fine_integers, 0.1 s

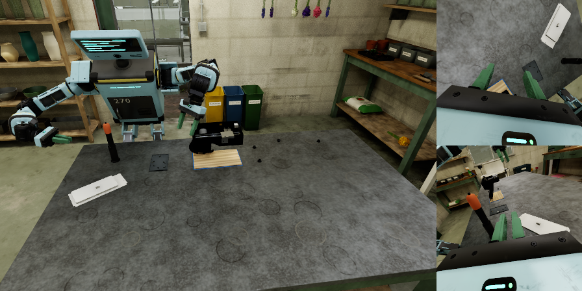R 527 -221 962, 17 97 -16, 99 -17 0, 12. L 638 344 1049, 21 -35 -91, -67 -73 13, 62. Base. Camera 1629 386 1593, -84 9 -54, 10 99 0
52745,-22117,96200,-14620,-12268,-12442,1172,63787,34382,104876,26598,-9894,4688,6246,0,0,0

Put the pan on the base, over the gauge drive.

52712,-22115,96215,-14610,-12269,-12430,1172,63748,34368,104882,26589,-9896,4665,6246,4023,34,0
